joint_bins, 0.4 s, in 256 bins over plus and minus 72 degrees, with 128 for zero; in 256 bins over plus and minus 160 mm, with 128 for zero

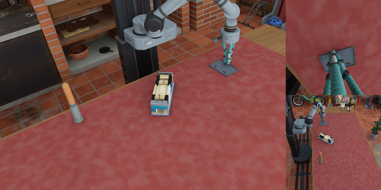R joints 3 -58 44 95 -12 47 -77, 450 325 28, 0 1 -100, 87 49 1, 11. Torso joints 678. Base. Camera 1436 -639 906, -72 29 -63, 46 88 -13

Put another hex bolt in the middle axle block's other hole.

131 126 126 133 129 125 130 21 128 128 128 128
